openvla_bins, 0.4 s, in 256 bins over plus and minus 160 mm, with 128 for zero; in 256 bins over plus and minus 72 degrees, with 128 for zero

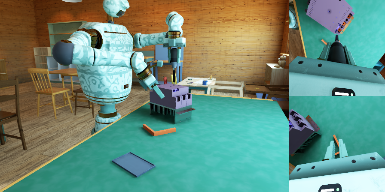R 79 -5 1007, 59 73 34, 16 31 -94, 14. L 163 -193 1156, 2 97 23, 88 9 -47, 37. Base. Camera 445, -1 -97 -23

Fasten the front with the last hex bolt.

105 115 88 119 130 164 31 125 118 189 128 128 128 62 128 128 128
